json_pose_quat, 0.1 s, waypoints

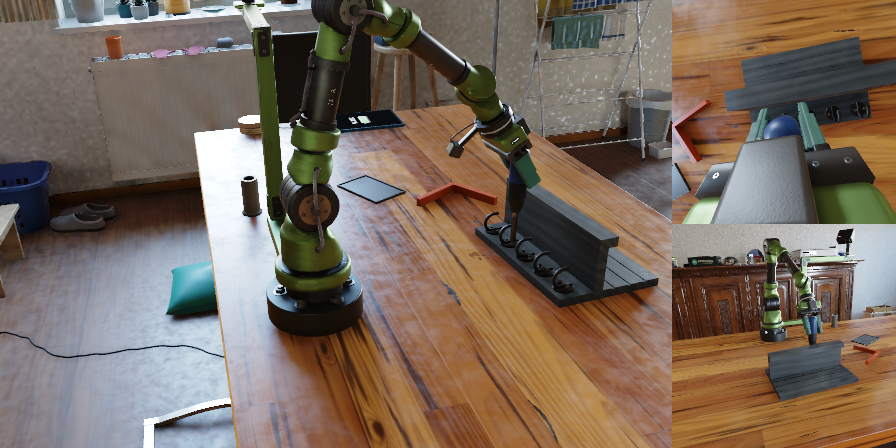R 436 93 927, 52 3 -86, 9 -100 1, 40. Camera -171 -1057 1447, 18 88 -44, 97 -22 -4
{"arm": {"position": [0.436, 0.093, 0.927], "rotation": [0.005, -0.962, -0.045, -0.268], "gripper": 0.040}}

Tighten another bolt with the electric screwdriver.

{"arm": {"position": [0.436, 0.093, 0.920], "rotation": [0.006, -0.962, -0.042, -0.271], "gripper": 0.000}}
